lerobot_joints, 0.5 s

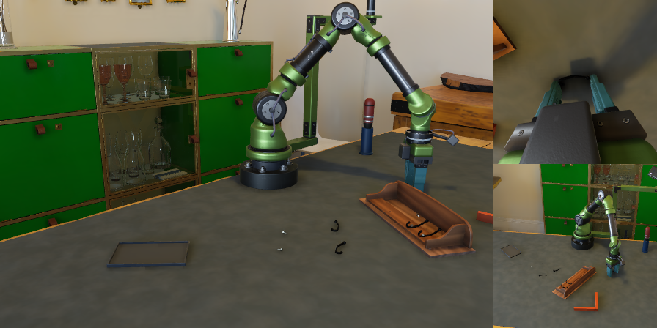R joints -54 36 -22 109 8 46 140, 328 239 12, 0 0 -100, -74 67 0, 53. Camera 920 -933 443, -71 65 -29, 68 74 0
{"j1.pos": -53.9, "j2.pos": 35.7, "j3.pos": -22.2, "j4.pos": 108.6, "j5.pos": 8.1, "j6.pos": 46.3, "j7.pos": 139.8, "grip.pos": 57}

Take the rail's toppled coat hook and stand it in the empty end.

{"j1.pos": -54.0, "j2.pos": 34.4, "j3.pos": -22.0, "j4.pos": 107.4, "j5.pos": 3.6, "j6.pos": 50.2, "j7.pos": 135.1, "grip.pos": 52}
